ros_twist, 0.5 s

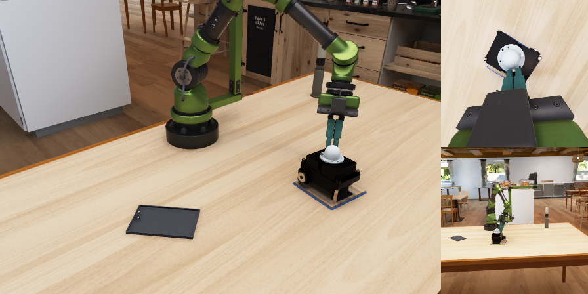R 440 108 112, 20 -32 -92, -84 -55 1, 6. Camera 875 -647 553, -66 58 -48, 66 75 0

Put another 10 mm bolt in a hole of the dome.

twist: {linear: {x: 0.000, y: 0.000, z: -0.006}, angular: {x: 0.00, y: 0.00, z: 0.00}}
gripper: {position: 0.004}
